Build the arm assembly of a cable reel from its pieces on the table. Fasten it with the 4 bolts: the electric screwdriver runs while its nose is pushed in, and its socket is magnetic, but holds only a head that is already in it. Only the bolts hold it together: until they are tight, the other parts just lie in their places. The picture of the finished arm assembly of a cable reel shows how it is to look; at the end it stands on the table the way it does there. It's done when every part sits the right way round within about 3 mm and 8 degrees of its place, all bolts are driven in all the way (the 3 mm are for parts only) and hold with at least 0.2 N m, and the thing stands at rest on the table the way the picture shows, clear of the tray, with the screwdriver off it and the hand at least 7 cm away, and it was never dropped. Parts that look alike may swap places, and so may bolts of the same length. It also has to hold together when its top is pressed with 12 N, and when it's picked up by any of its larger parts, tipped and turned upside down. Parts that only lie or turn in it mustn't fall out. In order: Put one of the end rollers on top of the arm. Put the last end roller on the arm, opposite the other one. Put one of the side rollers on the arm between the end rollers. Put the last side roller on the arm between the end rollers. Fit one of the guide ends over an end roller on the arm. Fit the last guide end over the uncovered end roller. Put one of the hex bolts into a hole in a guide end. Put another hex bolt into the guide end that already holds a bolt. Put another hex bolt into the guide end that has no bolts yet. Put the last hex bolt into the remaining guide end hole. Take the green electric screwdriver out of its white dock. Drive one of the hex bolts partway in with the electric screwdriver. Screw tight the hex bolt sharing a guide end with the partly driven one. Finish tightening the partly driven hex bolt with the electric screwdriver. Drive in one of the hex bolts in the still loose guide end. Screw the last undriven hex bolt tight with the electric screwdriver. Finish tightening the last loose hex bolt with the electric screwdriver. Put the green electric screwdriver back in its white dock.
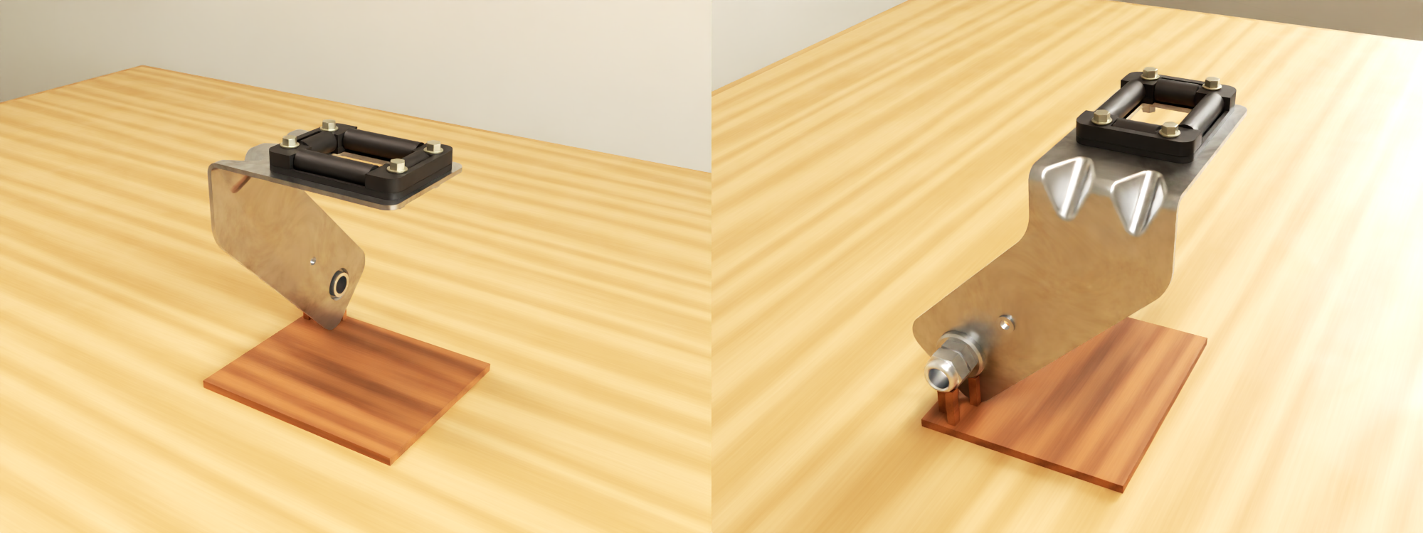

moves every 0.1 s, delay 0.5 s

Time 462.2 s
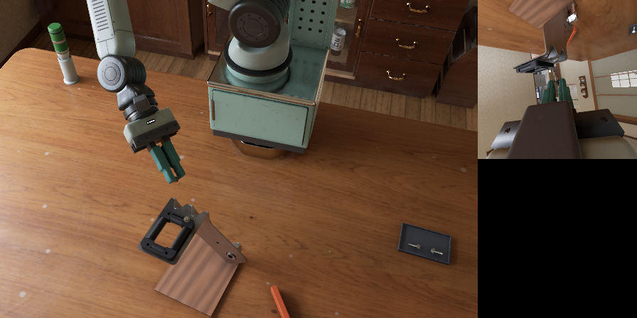C550 R471691396548551428582502557011e436607499

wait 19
R500500499
R499500497
R499500495
R499500494
R500500494
R500500494
R500500494
R499500494
R499501495
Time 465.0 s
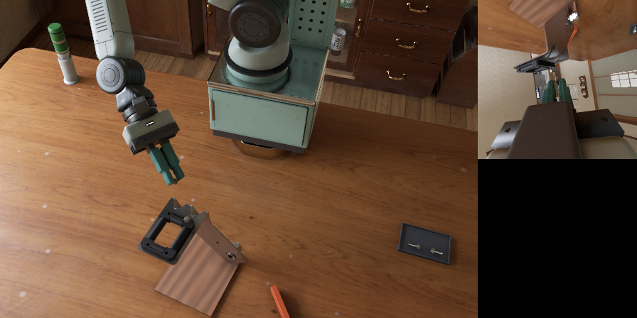C550 R471691394548551429582502557011e435607498

R499501495
R499500495
R500500494
R500501494
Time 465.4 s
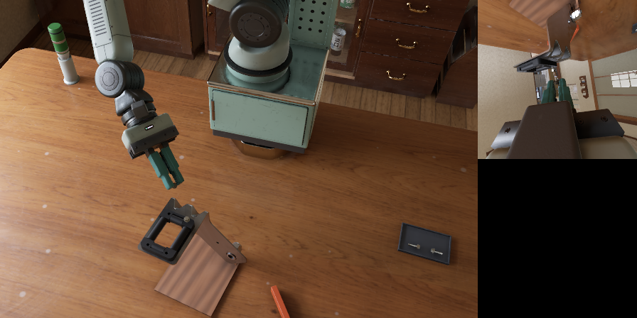C550 R471691392548551429582502557011e435608496

R500502494
R499501494e497505497
R499501494
R500501494
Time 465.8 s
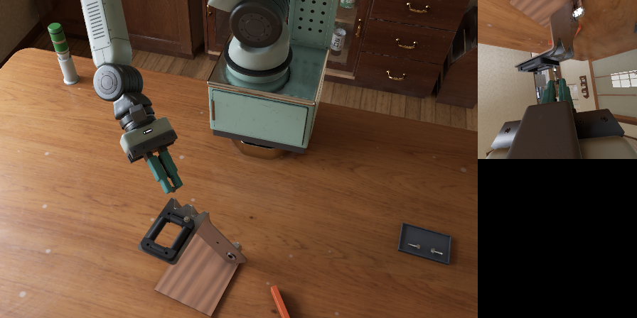C550 R471691389548551429582502557011e434608493

R500501495
R500501495
R499502495
R499502495
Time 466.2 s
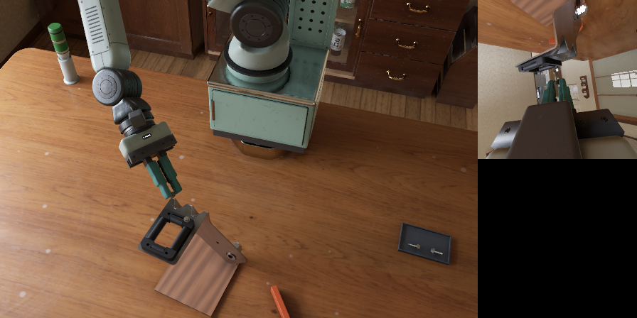C550 R470691386548551429582502557011e433610491

R499501496
R500501496
R500502496
R500503496
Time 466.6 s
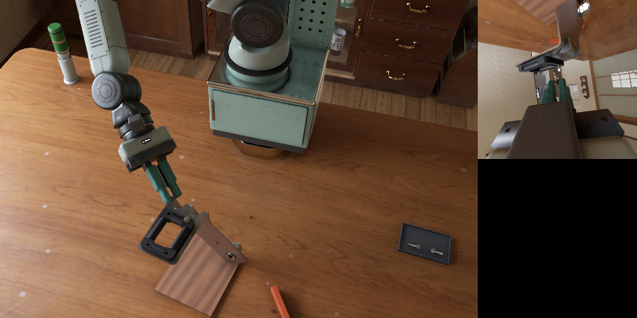C550 R470692384548551429582502557011e432611490

R499503497
R499502497
R500502498
R500503498
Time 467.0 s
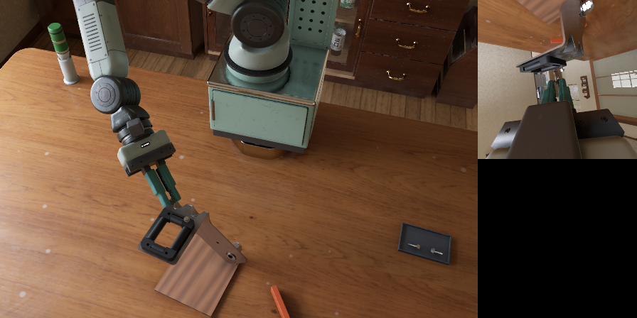C550 R470693383548551429582502557011e432612488

R500503498
R500502499
R500502499
R500502499
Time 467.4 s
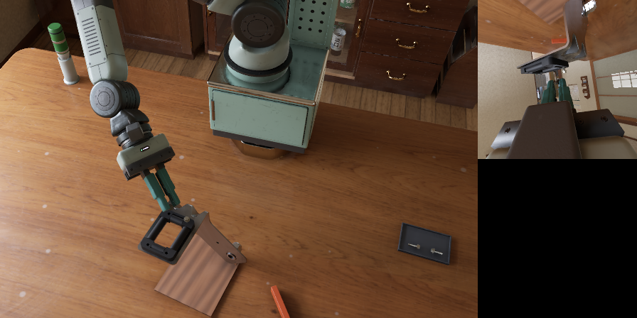C550 R470694381548551429582502557011e431613486

R500502499
R500502500
R500502500
R500502500
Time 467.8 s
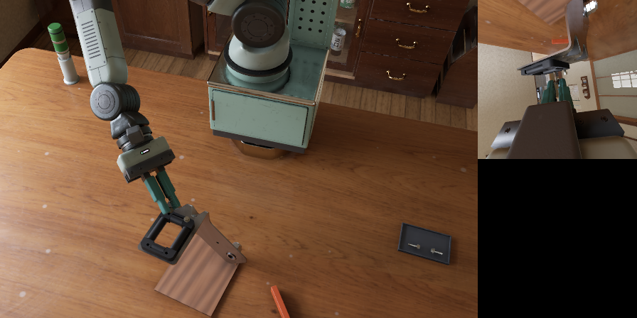C550 R470695380548551429582502557011e430614485

R500501500499500499500
R500501501497500498500
R500500502494500496500
R499499502491500494500
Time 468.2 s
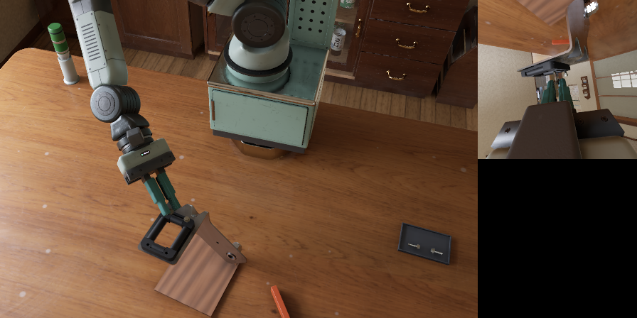C550 R470696380548551429582502557011e430615485

R498499502488500492500
R498499502487500491500
R498500503488500491500
R498500503488499492500
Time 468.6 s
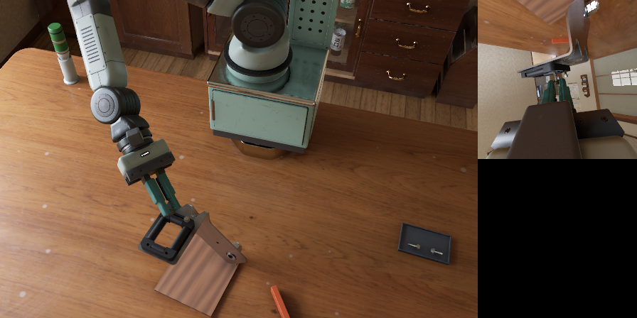C550 R470696381549546426583502556011e427621488

R498500503488499492500
R498501503488500492500
R498501503489500492500
R499501503489499492500
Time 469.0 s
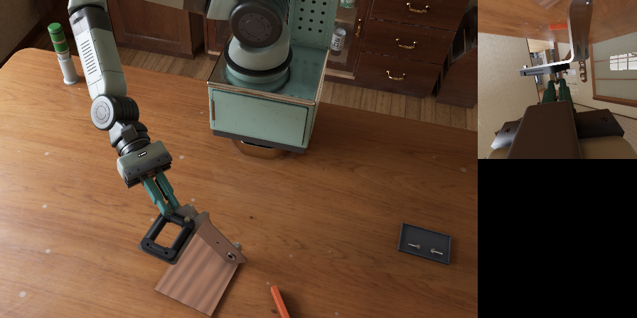C550 R469696381553529420583502556011e423635496

R498501503489500493500
R499502502493500495500
R500502501
R500502501
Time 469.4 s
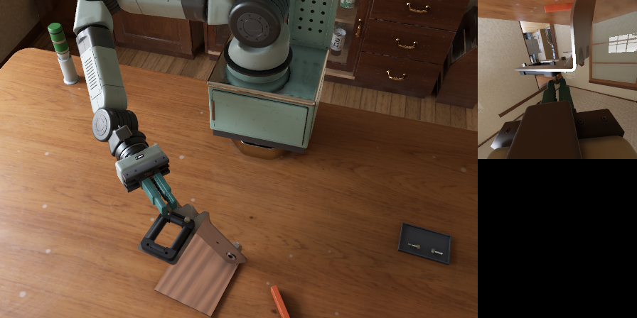C550 R468696383556505417583502556011e422657503

R499502500
R499502500
R500502500
hold
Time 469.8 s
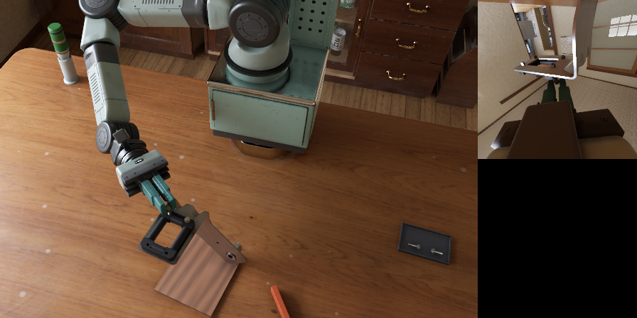C550 R468697384557493418582502557011e423666505

R500501500
hold
hold
hold
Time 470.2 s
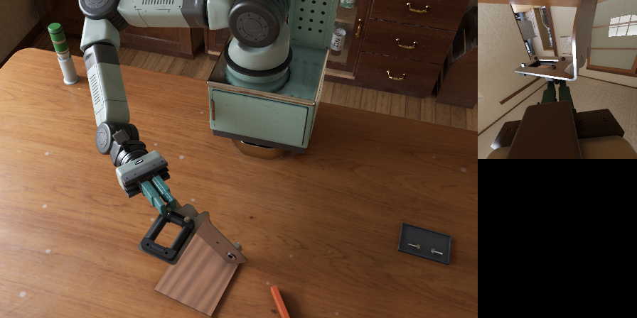C550 R468698384557493418582502557011e423666505

hold
hold
hold
hold
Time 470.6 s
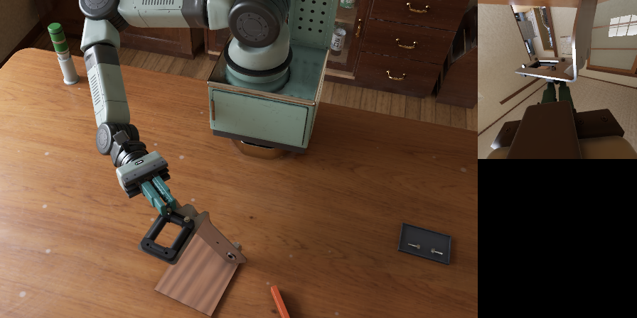C550 R468698384557493418582502557011e423666505

hold
hold
hold
hold
hold
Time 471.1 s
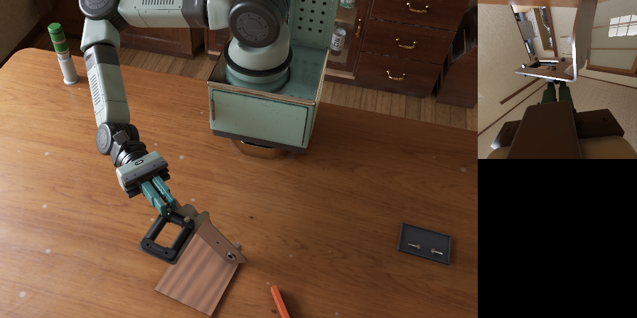C550 R468698384557493418582502557011e423666505

hold
hold
hold
hold
hold
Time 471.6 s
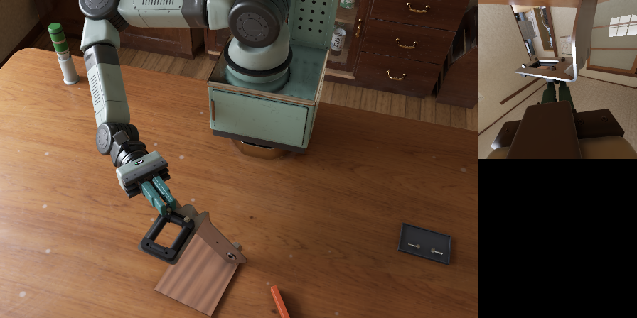C550 R468698384557493418582502557011e423666505

hold
hold
hold
hold
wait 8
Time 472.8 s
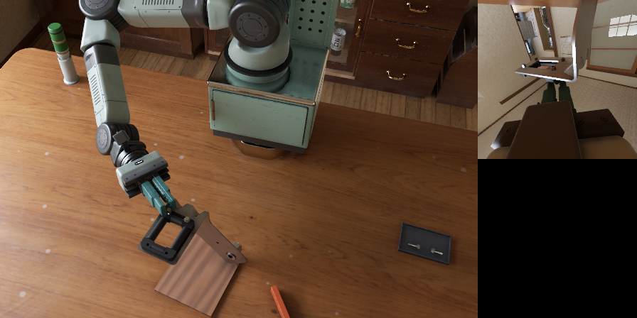C550 R468698384557493418582502557011e423666505

hold
hold
hold
hold
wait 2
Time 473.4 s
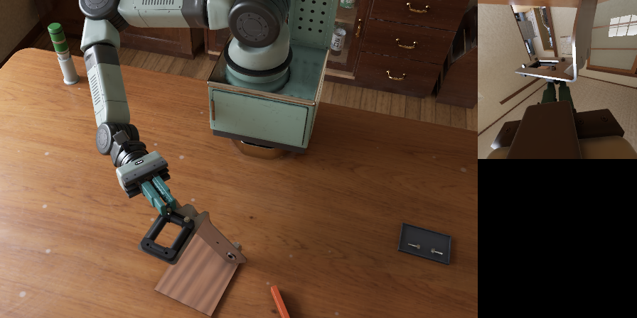C550 R468698384557493418582502557011e423666505

hold
hold
hold
hold
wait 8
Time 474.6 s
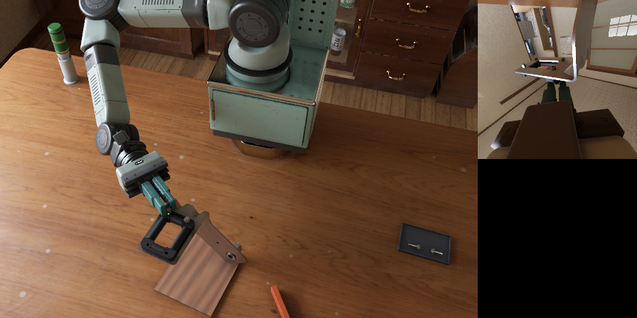C550 R468698384557493418582502557011e423666505

hold
hold
hold
hold
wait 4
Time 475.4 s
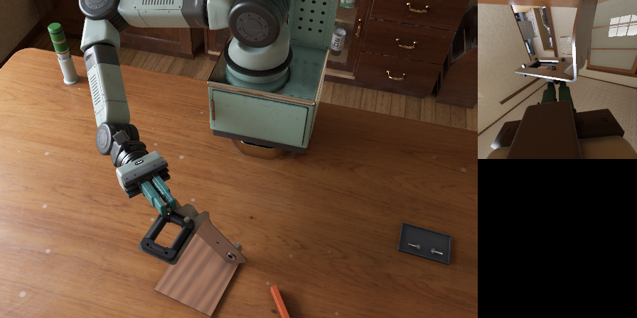C550 R468698384557493418582502557011e423666505

hold
hold
hold
hold
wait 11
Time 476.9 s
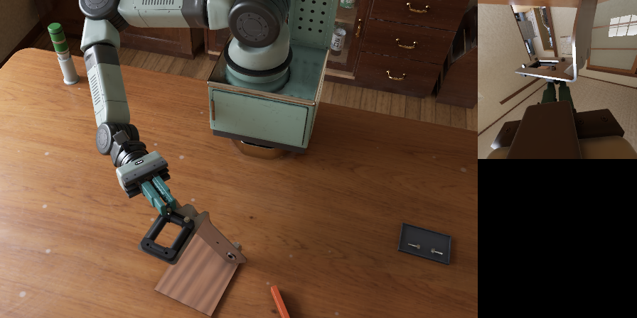C550 R468698384557493418582502557011e423666505

hold
hold
hold
hold
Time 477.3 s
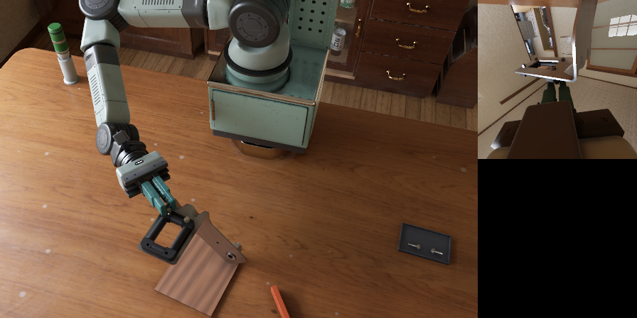C550 R468698384557493418582502557011e423666505

hold
hold
hold
hold
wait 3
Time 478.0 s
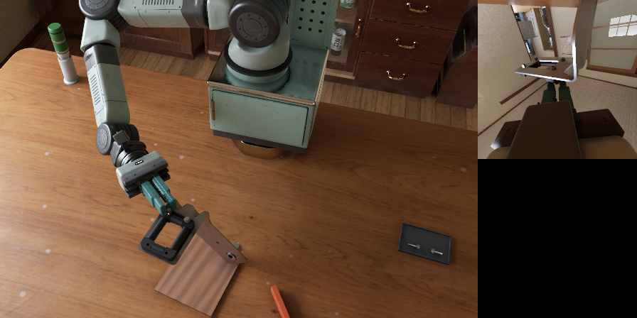C550 R468698384557493418582502557011e423666505

hold
hold
hold
hold
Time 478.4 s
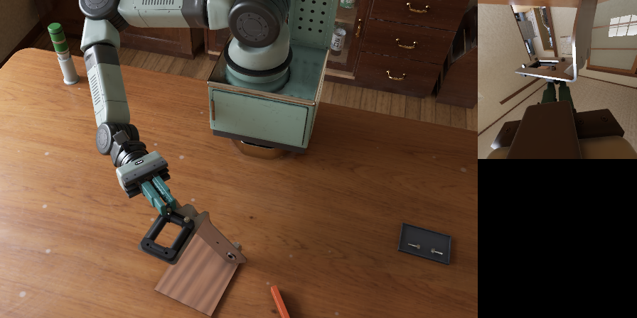C550 R468698384557493418582502557011e423666505

hold
hold
hold
hold
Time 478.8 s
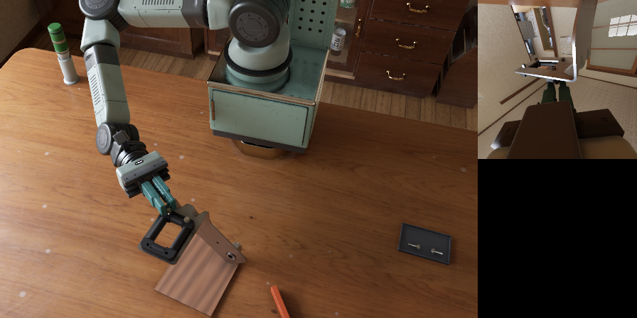C550 R468698384557493418582502557011e423666505

hold
hold
hold
hold
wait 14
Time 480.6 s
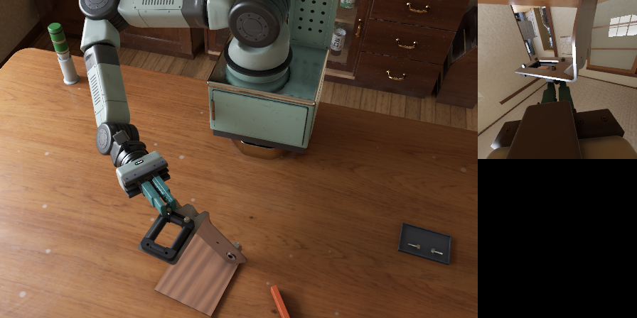C550 R468698384557493418582502557011e423666505

hold
hold
hold
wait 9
R500500500499500500514
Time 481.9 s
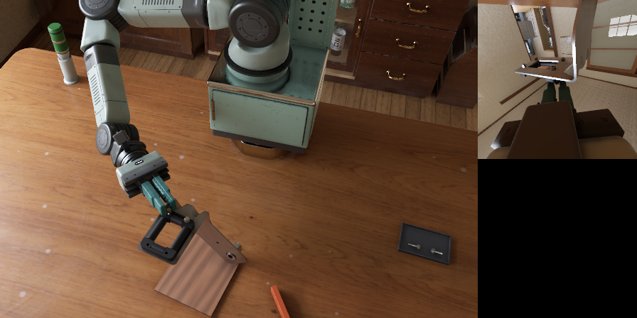C550 R468698384557493418582502557011e423666505

R500500500499500500509
R500500500500500500500
hold
hold
hold
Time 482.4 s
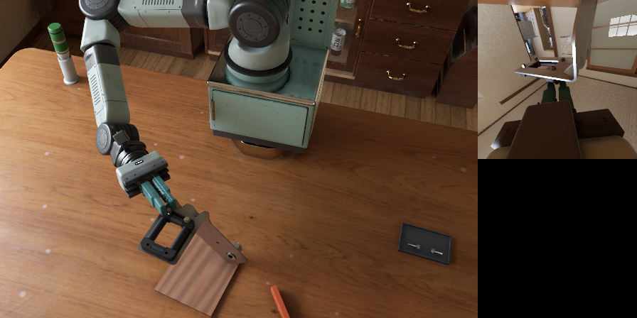C550 R468698384557493418582502557011e423666505

R500499500
R500496500
R500491500
R500485500
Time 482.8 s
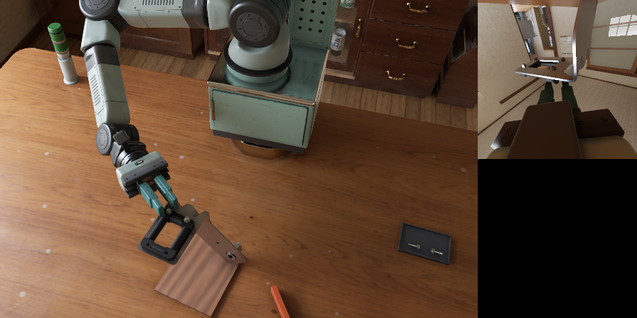C550 R468698384557493418582502557020e423667505

R501478500501500501500
R503468499504498503500
R506460497507497506500e500445495
R512457495508496507500
R521460494508496507500
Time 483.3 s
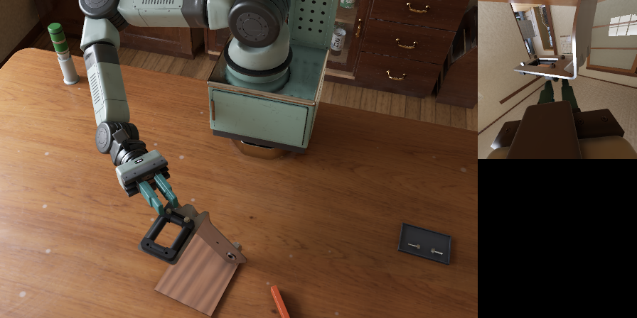C550 R468696384557492418582502557020e423665505

R533470491509496507500
R542480489509496508500
R547489489509495510500
R548495489510495511500
